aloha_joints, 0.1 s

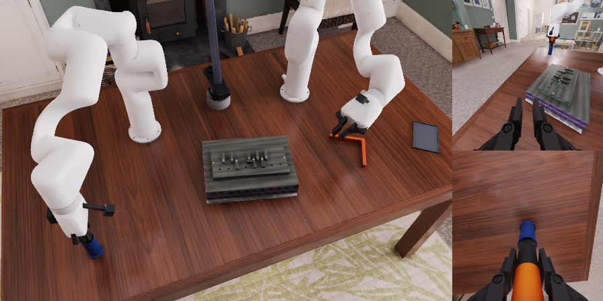R joints -11 15 -20 114 6 52 -114, 506 -586 903, -1 0 -100, 99 -17 -1, 34. L joints -44 1 22 144 79 79 -144, 470 258 960, 33 -91 -26, -94 -34 1, 16. Camera 1114 -387 1861, -60 23 -77, 35 94 1
[-0.774, 0.020, 0.379, 2.515, 1.378, 1.377, -2.514, 0.18, -0.197, 0.257, -0.343, 1.990, 0.099, 0.916, -1.988, 0.38]

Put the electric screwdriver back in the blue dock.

[-0.774, 0.019, 0.379, 2.515, 1.378, 1.377, -2.514, 0.18, -0.197, 0.257, -0.343, 1.990, 0.099, 0.917, -1.987, 0.61]
